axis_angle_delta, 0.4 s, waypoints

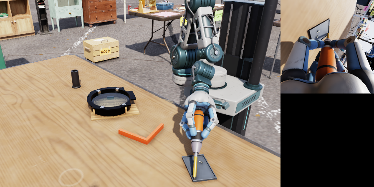R 516 252 844, 68 48 -55, 68 -15 72, 28, tips 0 -24 156, 25 0 156, 0 23 157, -23 0 157. Base. Camera 1129 654 1354, -59 -67 -45, -75 66 0

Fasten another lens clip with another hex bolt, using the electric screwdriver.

position: 0.2 0.0 -0.1; rotation: 0.29 0.58 -0.76 0.2; gripper: 1.3; thumb: -0.2 2.6 -1.5; index: -3.7 0.1 -2.5; middle: -0.8 -4.2 -3.0; ring: 4.5 0.0 -3.5
base: 0.0 0.0 0.0
